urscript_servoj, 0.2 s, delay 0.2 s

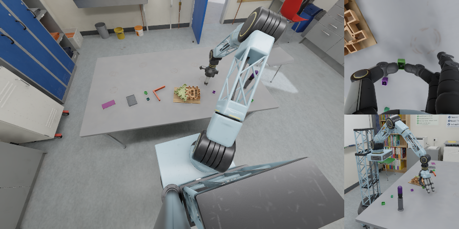R joints 41 54 18 89 -24 42 30, 706 -358 44, -3 -1 -100, 75 -66 -2, 12, tips 0 -20 158, 30 99 175, 0 16 160, -30 105 172. Torso joints 505. Base. Camera 3 186 878, 47 -13 -88, -26 -96 0
servoj([0.7106, 0.9448, 0.3160, 1.5499, -0.4186, 0.7349, 0.5230])
rq_move(234)
set_thumb([0.000, -0.020, 0.158])
set_index([0.030, 0.099, 0.175])
set_middle([0.000, 0.016, 0.160])
set_ring([-0.030, 0.105, 0.172])
set_torso([0.505])
set_base([0.000, 0.000, 0.0000])

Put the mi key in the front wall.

servoj([0.7594, 0.9190, 0.4335, 1.5976, -0.5696, 0.8156, 0.1114])
rq_move(255)
set_thumb([0.000, -0.016, 0.156])
set_index([0.030, 0.095, 0.177])
set_middle([0.000, 0.011, 0.158])
set_ring([-0.030, 0.108, 0.170])
set_base([0.000, 0.000, 0.0001])
